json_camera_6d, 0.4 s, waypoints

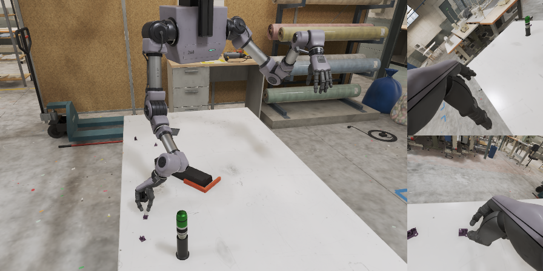R -242 300 1173, 1 99 12, -93 -4 35, 4, tips 15 33 124, 22 60 126, 5 44 74, -11 40 66, -27 38 59. L 498 -224 1290, -1 89 45, -6 -45 89, 96, tips 15 12 123, 26 -105 124, 5 -106 125, -16 -106 122, -40 -102 103. Base. Camera 831, 2 -89 -45
{"right": {"position": [-0.242, 0.300, 1.173], "rotation": [-0.356, 0.115, -0.927, -0.934, -0.037, 0.355], "gripper": 0.004, "thumb": [0.015, 0.033, 0.124], "index": [0.022, 0.060, 0.126], "middle": [0.005, 0.044, 0.074], "ring": [-0.011, 0.040, 0.066], "little": [-0.027, 0.038, 0.059]}, "left": {"position": [0.498, -0.224, 1.290], "rotation": [-0.998, 0.014, -0.060, -0.060, -0.453, 0.890], "gripper": 0.096, "thumb": [0.015, 0.012, 0.123], "index": [0.026, -0.105, 0.124], "middle": [0.005, -0.106, 0.125], "ring": [-0.016, -0.106, 0.122], "little": [-0.040, -0.102, 0.103]}, "base": [0.000, 0.000, 0.000]}

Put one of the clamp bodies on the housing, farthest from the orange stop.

{"right": {"position": [-0.242, 0.317, 1.170], "rotation": [-0.356, 0.114, -0.928, -0.935, -0.036, 0.354], "gripper": 0.003, "thumb": [0.015, 0.033, 0.124], "index": [0.022, 0.060, 0.126], "middle": [0.005, 0.044, 0.075], "ring": [-0.011, 0.040, 0.066], "little": [-0.027, 0.038, 0.059]}, "left": {"position": [0.498, -0.224, 1.290], "rotation": [-0.998, 0.014, -0.060, -0.060, -0.453, 0.890], "gripper": 0.096, "thumb": [0.015, 0.012, 0.123], "index": [0.026, -0.105, 0.124], "middle": [0.005, -0.106, 0.125], "ring": [-0.016, -0.106, 0.122], "little": [-0.040, -0.102, 0.103]}, "base": [0.000, 0.000, 0.000]}
